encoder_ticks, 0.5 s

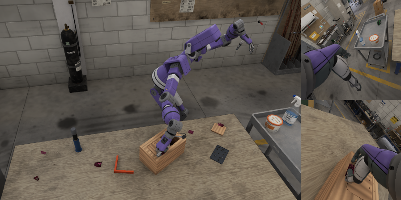R joints 57 69 10 42 16 -82 53, 300 -813 154, -7 3 -100, -24 -97 -1, 15, tips 18 26 106, 17 68 108, 6 43 74, -10 40 66. L joints 127 57 -43 106 80 -115 40, 462 281 480, 0 1 -100, -100 0 0, 96, tips 15 12 123, 21 -106 124, 4 -106 125, -13 -107 122. Torso joints 401. Base. Camera 680 -1657 1386, -38 66 -64, 85 52 3
2693,2833,2166,2527,2226,1116,2656,15,18,26,106,17,68,108,6,43,74,-10,40,66,3489,2697,1560,3254,2960,738,2504,96,15,12,123,21,-106,124,4,-106,125,-13,-107,122,401,0,0,2048

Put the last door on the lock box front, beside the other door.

2622,2848,2220,2588,2250,1076,2661,30,15,15,107,15,79,108,6,43,74,-10,40,66,3489,2697,1561,3255,2960,738,2504,96,15,12,123,21,-106,124,4,-106,125,-13,-107,122,401,0,0,2048
